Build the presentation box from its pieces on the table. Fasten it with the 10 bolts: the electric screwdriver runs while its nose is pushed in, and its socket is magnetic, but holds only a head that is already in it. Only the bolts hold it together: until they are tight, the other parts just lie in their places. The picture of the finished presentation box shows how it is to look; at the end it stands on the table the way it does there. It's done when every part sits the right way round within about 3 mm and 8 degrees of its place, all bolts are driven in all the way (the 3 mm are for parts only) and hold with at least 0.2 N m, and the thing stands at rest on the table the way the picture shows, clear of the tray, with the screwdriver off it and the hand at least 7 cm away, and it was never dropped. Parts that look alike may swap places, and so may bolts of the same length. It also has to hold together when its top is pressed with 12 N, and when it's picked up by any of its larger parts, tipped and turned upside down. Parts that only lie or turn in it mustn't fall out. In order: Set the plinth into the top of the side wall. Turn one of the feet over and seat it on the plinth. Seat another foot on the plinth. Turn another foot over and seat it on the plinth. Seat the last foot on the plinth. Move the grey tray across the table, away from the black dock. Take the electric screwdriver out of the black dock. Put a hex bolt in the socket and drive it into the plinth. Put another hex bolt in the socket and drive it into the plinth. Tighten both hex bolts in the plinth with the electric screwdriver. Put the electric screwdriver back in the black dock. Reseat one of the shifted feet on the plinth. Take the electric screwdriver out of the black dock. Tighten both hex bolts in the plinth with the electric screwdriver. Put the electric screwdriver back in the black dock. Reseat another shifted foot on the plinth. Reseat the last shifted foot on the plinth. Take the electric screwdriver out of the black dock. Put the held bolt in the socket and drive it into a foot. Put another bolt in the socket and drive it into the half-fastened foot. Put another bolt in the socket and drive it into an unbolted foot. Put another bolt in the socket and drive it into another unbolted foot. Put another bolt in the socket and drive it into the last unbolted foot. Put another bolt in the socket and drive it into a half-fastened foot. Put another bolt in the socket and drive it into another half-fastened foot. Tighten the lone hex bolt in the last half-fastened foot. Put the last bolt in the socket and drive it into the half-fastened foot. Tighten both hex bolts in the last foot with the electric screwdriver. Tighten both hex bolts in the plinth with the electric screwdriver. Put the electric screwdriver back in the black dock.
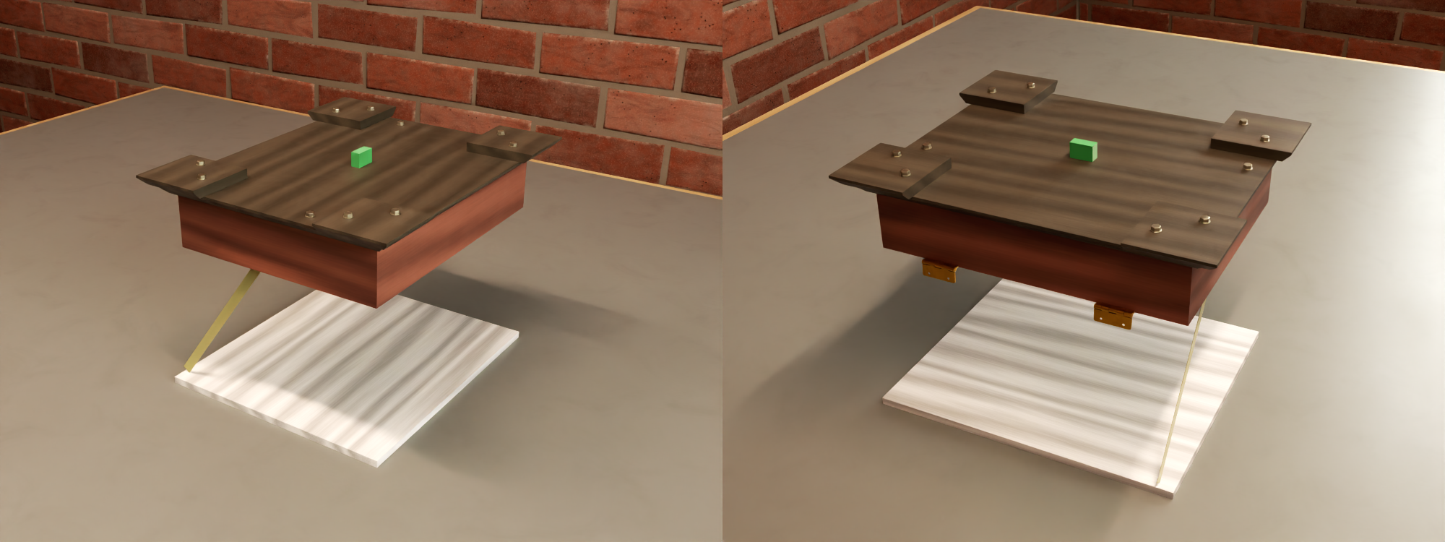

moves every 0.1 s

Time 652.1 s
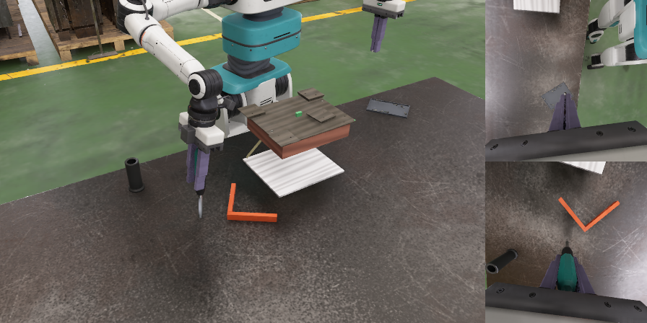C537 R470674456486598490559500420027e432587517 L615645604500600500433500574002e640584674

R500501500500500500508
hold
hold
hold
